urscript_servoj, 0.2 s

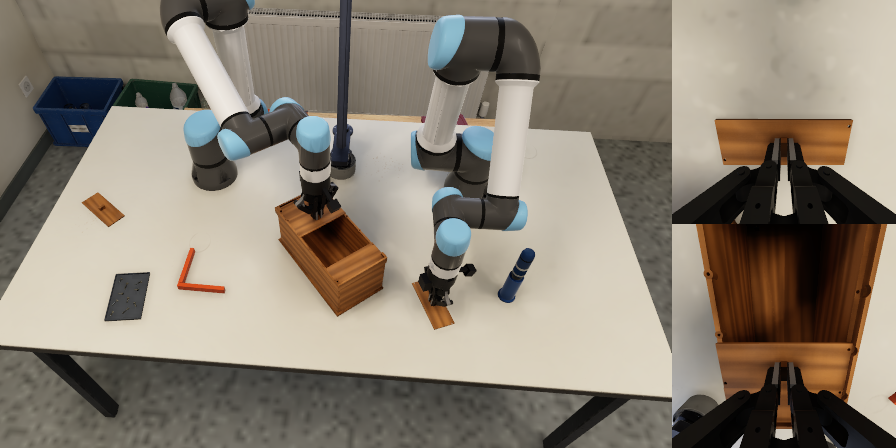R joints 37 0 116 116 90 -2, 339 -42 176, 0 0 -100, 63 -77 0, 7. L joints 0 12 129 142 90 112, 496 290 31, 0 0 -100, 93 38 0, 7. Camera 1195 72 1197, -62 -5 -78, -8 100 0
servoj([0.6466, -0.0016, 2.0249, 2.0168, 1.5740, -0.0379]) # right
rq_move(235) # right
servoj([-0.0083, 0.2162, 2.2559, 2.4725, 1.5724, 1.9520]) # left
rq_move(235) # left

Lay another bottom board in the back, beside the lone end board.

rq_move(193) # right
servoj([-0.0083, 0.2094, 2.2567, 2.4665, 1.5720, 1.9529]) # left
rq_move(255) # left
